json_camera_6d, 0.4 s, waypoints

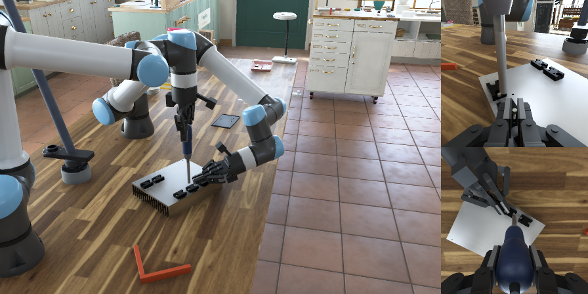R -105 -47 1226, 0 90 44, -22 43 -87, 34. L -68 103 1329, -92 37 -14, -30 -43 85, 6. Camera 781, 0 -89 -46
{"right": {"position": [-0.105, -0.047, 1.226], "rotation": [0.975, 0.099, -0.198, -0.222, 0.431, -0.875], "gripper": 0.034}, "left": {"position": [-0.068, 0.103, 1.329], "rotation": [-0.257, -0.823, -0.506, -0.301, -0.430, 0.851], "gripper": 0.006}}

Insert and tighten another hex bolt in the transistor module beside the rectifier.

{"right": {"position": [-0.105, -0.048, 1.225], "rotation": [0.975, 0.098, -0.199, -0.222, 0.432, -0.874], "gripper": 0.024}, "left": {"position": [-0.067, 0.106, 1.331], "rotation": [-0.258, -0.823, -0.507, -0.300, -0.430, 0.851], "gripper": 0.007}}
